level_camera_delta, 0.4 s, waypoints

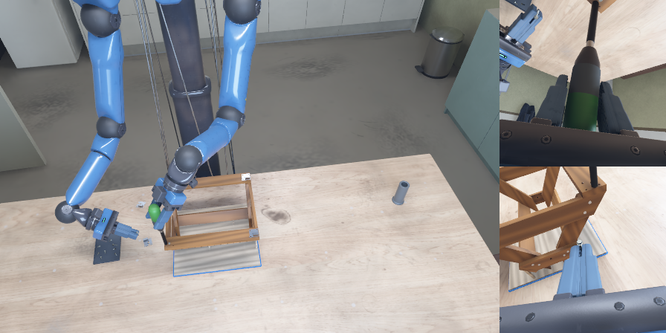R -421 1114 709, 89 43 -12, -14 0 -99, 2. L -308 954 657, -52 76 -40, 62 1 -79, 38. Base. Camera 2051, -2 74 67, 100 3 0

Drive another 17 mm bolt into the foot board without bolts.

R500500500500500500498 L494475502501505500490 B500500500
